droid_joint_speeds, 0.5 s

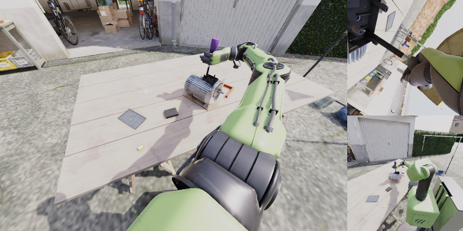R joints -10 90 35 88 -6, 432 -666 270, 99 -6 -10, 5 99 -9, 0, tips 11 60 118, 20 49 119, 6 44 75, -9 36 66. Torso joints 562. Base. Head -48 50. Camera 102 -58 553, 43 -48 -77, -74 -67 0

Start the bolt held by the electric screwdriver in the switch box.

[-0.01, -0.01, 0.00, 0.00, -0.01, 1.00, 0.000, 0.000, 0.000, 0.000, 0.000, 0.000, 0.000, 0.000, 0.000, 0.000, 0.000, 0.000, 0.000, 0.000, 0.000, 0.000, 0.00, 0.00]
